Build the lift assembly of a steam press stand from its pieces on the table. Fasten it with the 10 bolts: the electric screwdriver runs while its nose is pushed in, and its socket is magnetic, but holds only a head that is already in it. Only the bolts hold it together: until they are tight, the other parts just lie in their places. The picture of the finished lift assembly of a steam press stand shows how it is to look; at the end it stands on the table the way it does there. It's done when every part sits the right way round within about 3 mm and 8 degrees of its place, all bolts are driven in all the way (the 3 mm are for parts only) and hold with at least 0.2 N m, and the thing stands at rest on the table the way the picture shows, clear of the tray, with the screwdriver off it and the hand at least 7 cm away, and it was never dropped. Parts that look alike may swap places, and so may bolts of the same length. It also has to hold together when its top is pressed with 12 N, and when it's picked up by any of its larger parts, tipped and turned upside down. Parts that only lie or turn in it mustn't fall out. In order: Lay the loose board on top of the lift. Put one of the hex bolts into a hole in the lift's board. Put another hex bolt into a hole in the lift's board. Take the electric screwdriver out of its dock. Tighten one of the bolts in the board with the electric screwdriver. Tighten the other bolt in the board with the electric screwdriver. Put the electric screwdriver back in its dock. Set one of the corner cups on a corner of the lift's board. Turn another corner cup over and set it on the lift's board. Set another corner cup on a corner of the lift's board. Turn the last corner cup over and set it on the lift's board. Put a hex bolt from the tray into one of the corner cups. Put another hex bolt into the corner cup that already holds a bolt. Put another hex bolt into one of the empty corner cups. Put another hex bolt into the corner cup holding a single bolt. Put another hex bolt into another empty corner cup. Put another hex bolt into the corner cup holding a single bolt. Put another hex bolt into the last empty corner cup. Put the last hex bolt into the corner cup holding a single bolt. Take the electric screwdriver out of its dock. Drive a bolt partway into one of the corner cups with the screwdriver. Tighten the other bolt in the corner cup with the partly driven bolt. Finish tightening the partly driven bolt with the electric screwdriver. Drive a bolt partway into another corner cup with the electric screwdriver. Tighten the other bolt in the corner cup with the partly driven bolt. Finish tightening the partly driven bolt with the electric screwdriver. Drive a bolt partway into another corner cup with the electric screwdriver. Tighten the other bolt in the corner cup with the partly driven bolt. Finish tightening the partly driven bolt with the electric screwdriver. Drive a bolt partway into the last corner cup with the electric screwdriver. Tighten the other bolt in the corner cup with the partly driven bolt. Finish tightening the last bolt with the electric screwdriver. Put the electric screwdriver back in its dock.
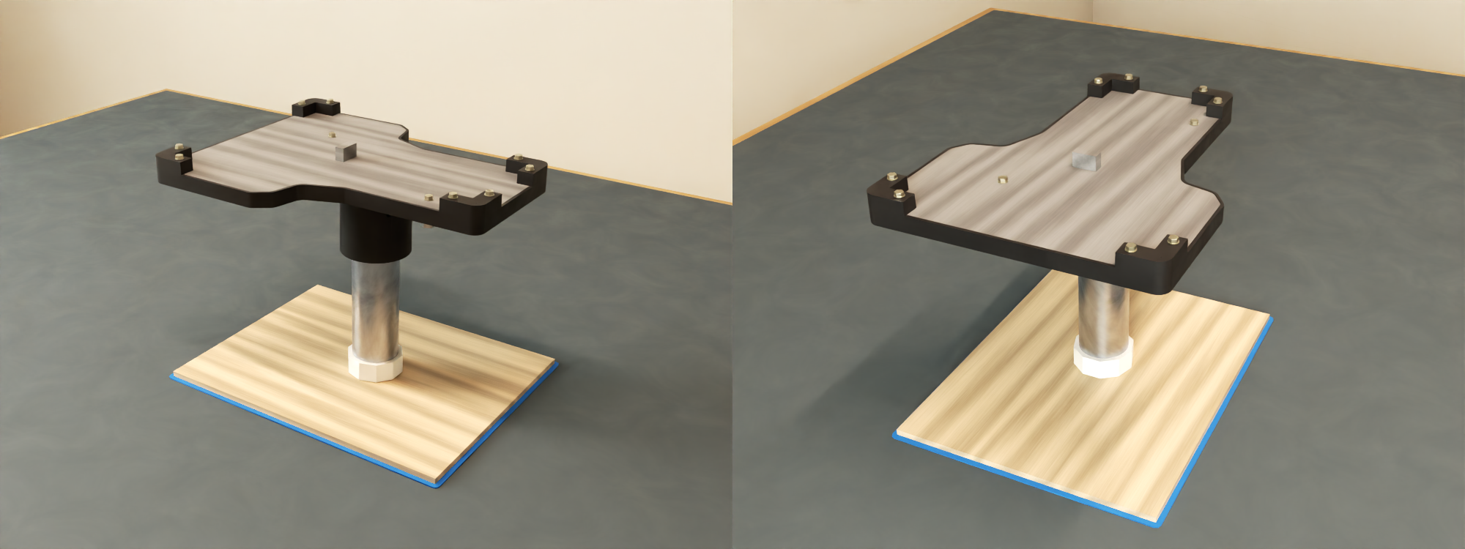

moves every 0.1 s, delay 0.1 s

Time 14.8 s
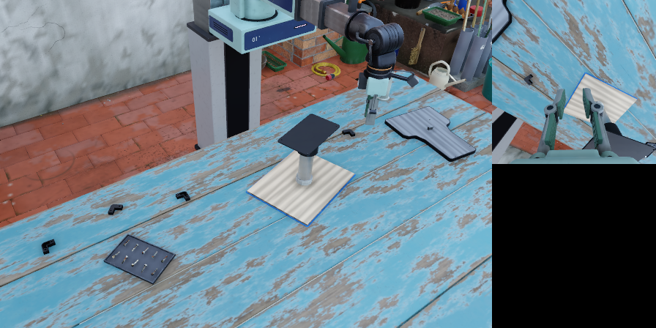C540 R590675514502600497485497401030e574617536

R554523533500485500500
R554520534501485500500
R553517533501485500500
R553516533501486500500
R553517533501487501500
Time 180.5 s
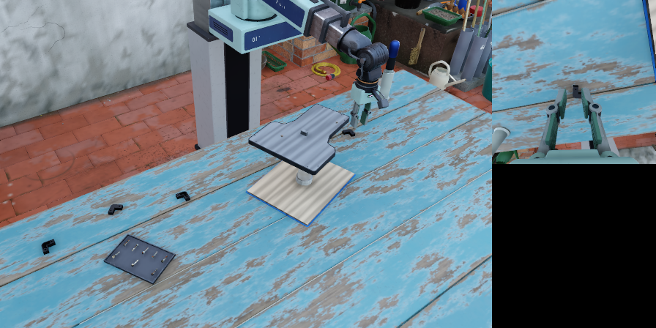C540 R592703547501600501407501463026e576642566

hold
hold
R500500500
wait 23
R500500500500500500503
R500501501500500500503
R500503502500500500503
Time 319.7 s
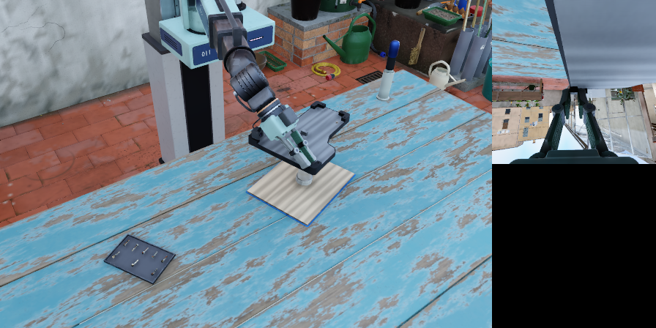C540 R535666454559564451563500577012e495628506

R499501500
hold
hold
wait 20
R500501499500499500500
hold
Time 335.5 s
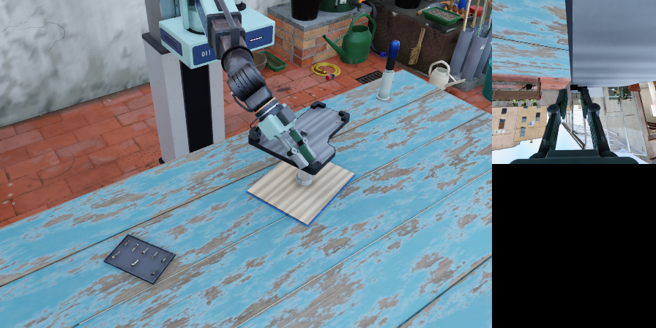C540 R535665454561564453561500579023e494628505

hold
hold
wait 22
R500500500500500500477
hold
hold
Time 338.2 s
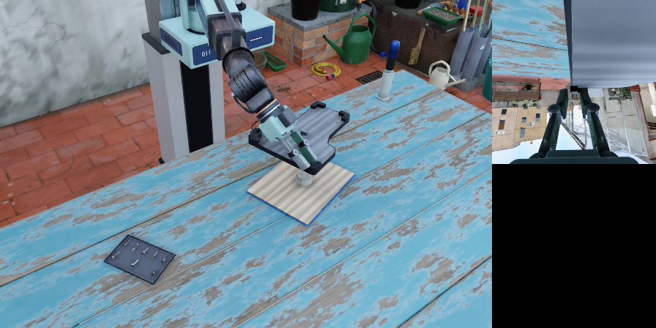C540 R535666453561564454561499579013e494628505

hold
R500500500500501500500
R500500501500503500500
R501500502500504500500
R501501502
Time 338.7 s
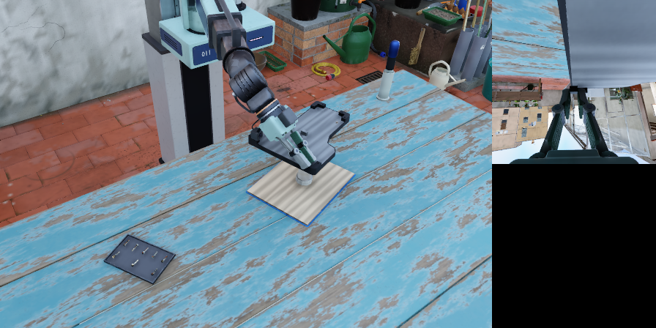C540 R535666454560564452563499578012e495628505

hold
hold
hold
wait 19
R500502500500500500515
R500502500500500500511
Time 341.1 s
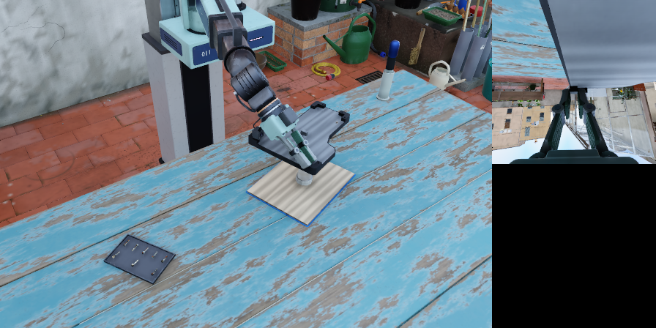C540 R535666454559564451564499577012e495628506

hold
hold
R500499500
hold
R499498501
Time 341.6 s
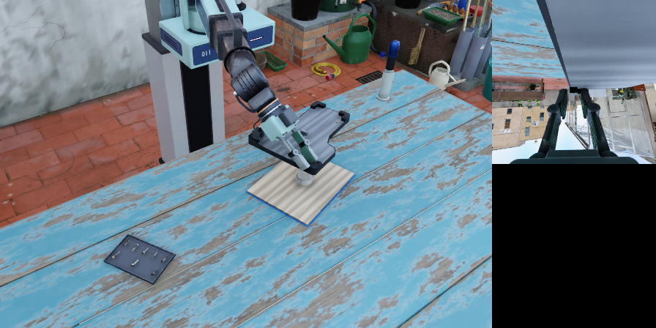C540 R535666454559564451564499577023e495629506

R496496502
R493494504
R493492505
R494493505
R496495503
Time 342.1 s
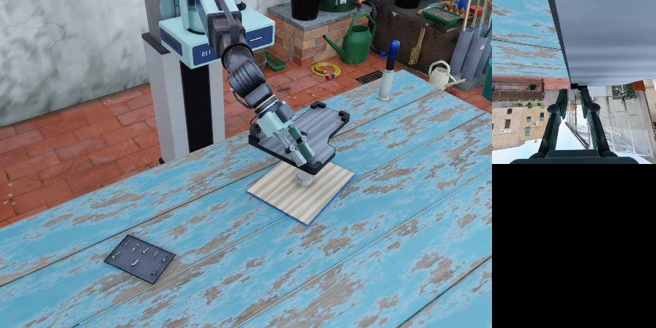C540 R533664455559564451564499577023e494627508

hold
R499499500
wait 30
R500500500500500500490
hold
R499500500499500501500
R495500499498499502500
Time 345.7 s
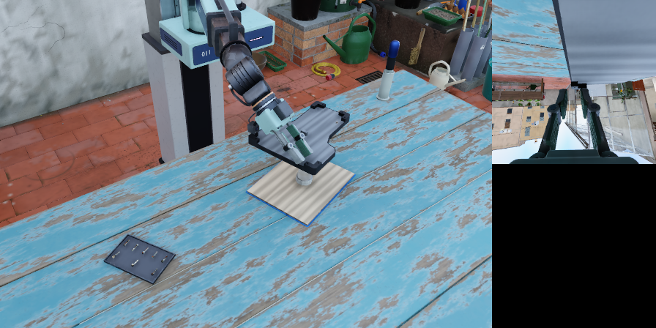C540 R532663456559564451564499577017e493626509

R490500498496497504500
R481499495494495507500
R473499492491493510500
R466500489489492513500
R462501488488490514500
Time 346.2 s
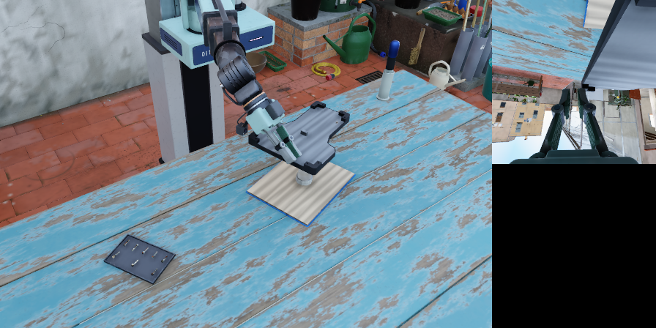C540 R525663454556565449558513581013e489625508

R459501488488489515500
R457500488488489516500
R457500487488489516500
R458499487489489516500
R459499487490489516500
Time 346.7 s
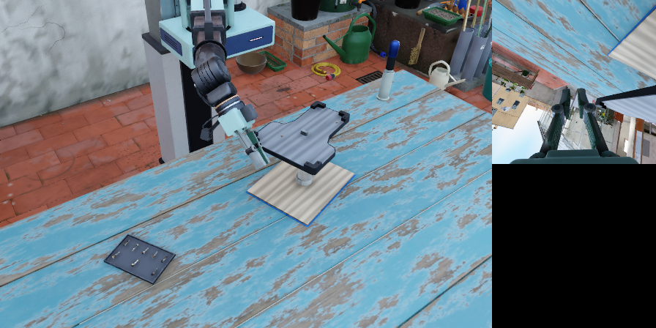C540 R506663448549568445537541584013e477624505

R460498487490489517500
R462499487490488517500
R465499488491488516500
R472502491492487516500
R478504493493486516500
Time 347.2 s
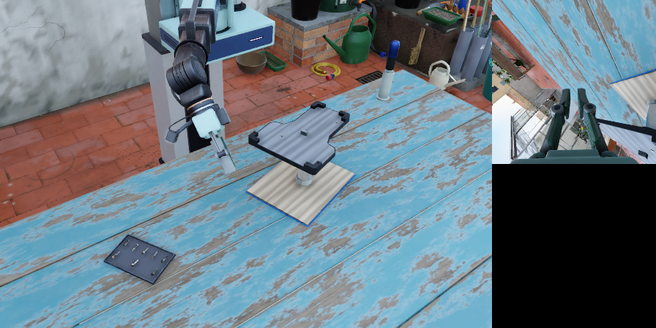C540 R488662443542571444508559580013e465622501

R484506494493485515500
R488507495494484515500
R490507497494484515500
R492506498494484515500
R492506498495484514500
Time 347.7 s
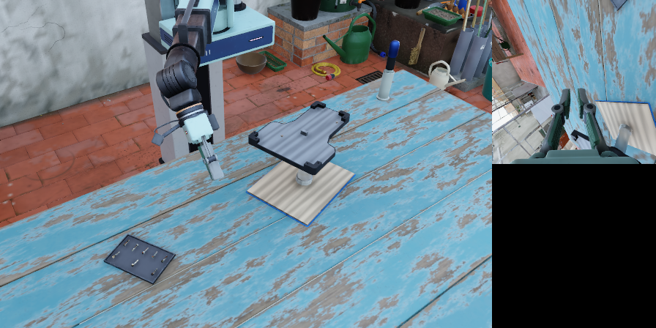C540 R482665441538575446473565571013e461622497

R492507498495483514500
R492508497495483514500
R493508498495483514500
R492507498495483514500
R491507498496483513500
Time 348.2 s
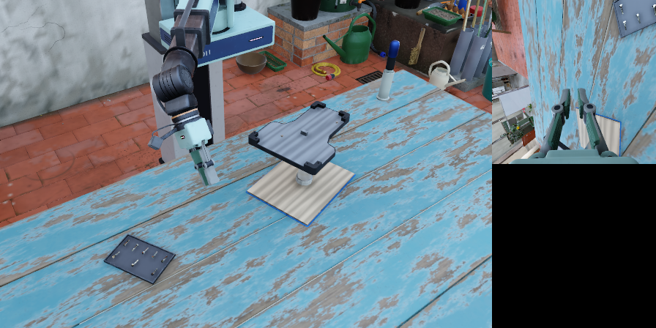C540 R478668440535579449442561554013e460623494

R491507498496483513500
R491508498496482513500
R491508497496482513500
R491508497496482513500
R491508497496482513500
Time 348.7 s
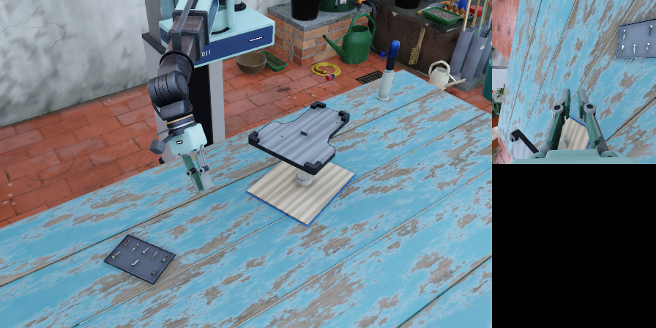C540 R474672439532583454418549530013e458624491

R491508498496482513500
R491508499497481512500
R492508498497481512500
R492508498497481512500
R492508498497481512500
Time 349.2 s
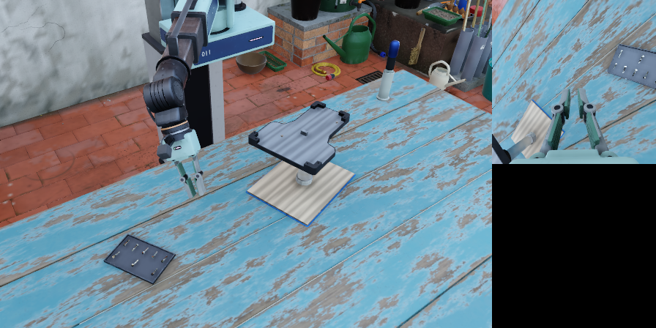C540 R470676438529586458405532501013e456626488

R491508498497481511500
R491508497497481511500
R490508497498481511500
R490507497498481511500
R491507497498480511500
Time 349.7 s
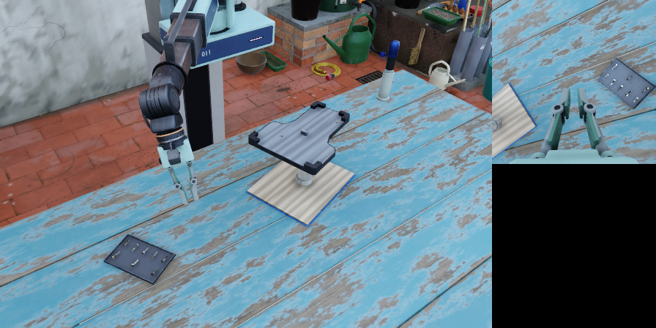C540 R466680437525589463406514471013e454627484

R492508497498480511500
R492508497498480510500
R491508498499480510500
R491508498499480510500
R491508498499480510500
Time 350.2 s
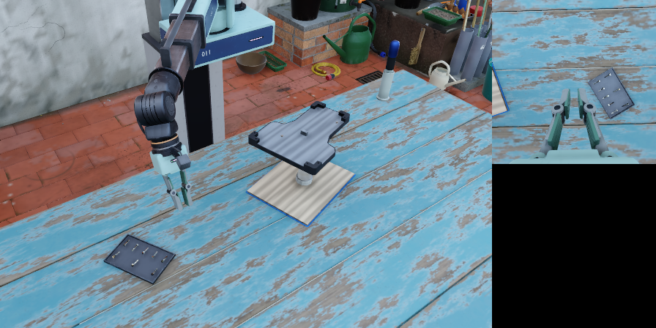C540 R462683436522592468419498442013e452629480

R491508498499480509500
R491507498499480509500
R491507497499480509500
R492508497499479509500
R491509497500479509500
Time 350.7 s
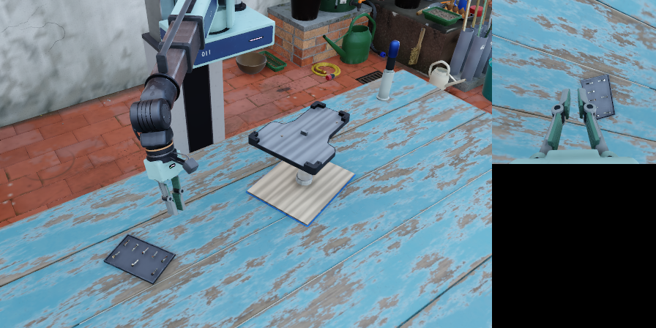C540 R457687435517594472443487419013e450631476

R491509497500479509500
R491508497500479508500
R491507498500479508500
R490507498500479508500
R490508498500479508500
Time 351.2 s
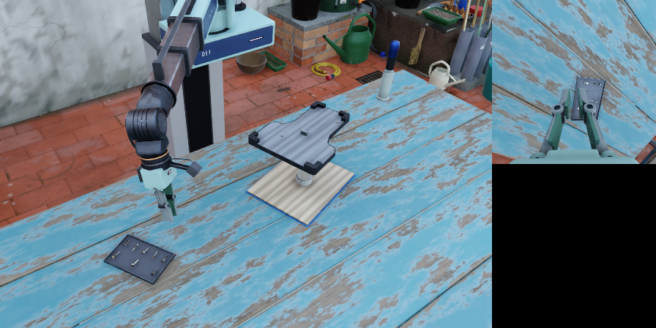C540 R453691434513597477475481405013e448633472

R491508498501479507500
R491508498501479507500
R491508498501479507500
R492508498501479506500
R492508498502478506500
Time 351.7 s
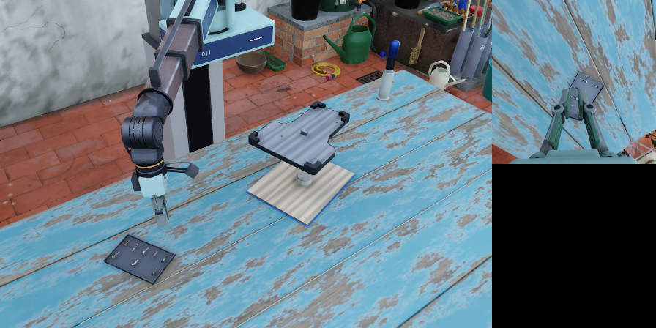C540 R448694433509598482511481402013e447636468

R491508498502478506500
R491508497502478506500
R491507497502479506500
R492507497502479505500
R491507497502478505500
